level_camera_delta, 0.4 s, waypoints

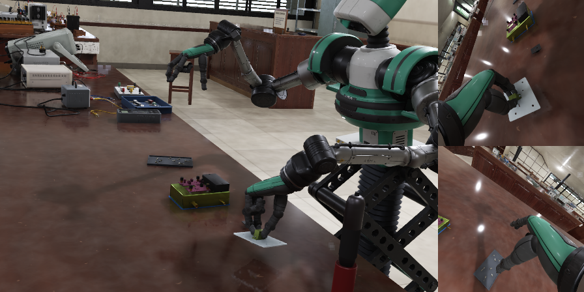R -77 265 1724, -15 97 -20, -90 -22 -37, 96, tips 15 -11 123, 23 104 125, 6 105 126, -10 40 66, -21 39 60. L 126 477 1108, -15 98 -14, 74 2 -67, 7, tips 15 -34 124, 23 -55 125, 6 -56 125, -10 -43 56, -22 -42 51. Base. Camera 540, 2 26 97, 100 -8 0

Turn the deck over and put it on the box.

R502505438456486534500t500500500i500502500m500500500r500500500l500500499 L484411609538517519493t501484494i499509496m499507497r500500500l500500500 B500500500
